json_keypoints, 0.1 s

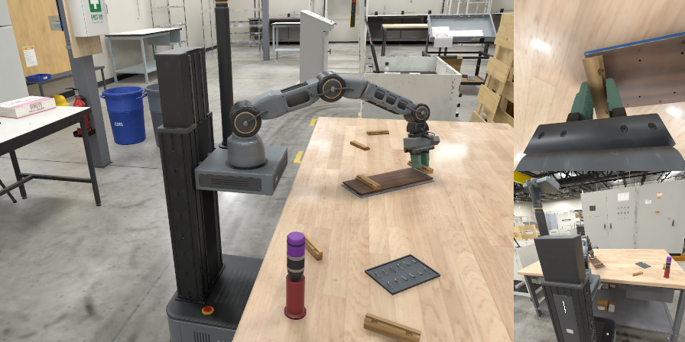R 683 139 50, 17 -20 -97, -81 -59 -1, 23. Base. Camera 449 -1355 616, -23 89 -38, 97 24 -3
{"arm": {"points": [663.5, 163.1, 165.5, 700.9, 151.6, 50.0, 665.8, 126.0, 49.4]}, "base": [0.0, 0.0, 0.000]}

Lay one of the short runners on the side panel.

{"arm": {"points": [663.7, 163.8, 163.4, 691.7, 145.5, 47.8, 675.4, 133.6, 47.5]}, "base": [0.2, 0.0, 0.000]}
